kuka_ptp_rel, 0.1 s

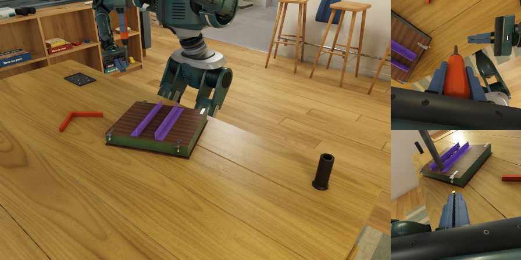R joints 22 74 -65 130 -41 10 -86, 321 -108 130, 32 89 -33, 92 -38 -11, 2. L joints 111 7 -87 101 -69 92 -127, 333 -52 322, 0 0 -100, -67 -74 0, 30. Torso joints 387. Base. Camera 1159 1033 661, -65 -55 -52, -65 76 0

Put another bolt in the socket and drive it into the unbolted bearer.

R: PTP_REL {A1 2.94, A2 -2.11, A3 -3.23, A4 -0.40, A5 -1.92, A6 -1.62, A7 0.77}
R: GRIP(0.0)
L: PTP_REL {A1 -0.03, A2 0.02, A3 -0.02, A4 -0.04, A5 -0.02, A6 0.00, A7 -0.06}
L: GRIP(1.0)
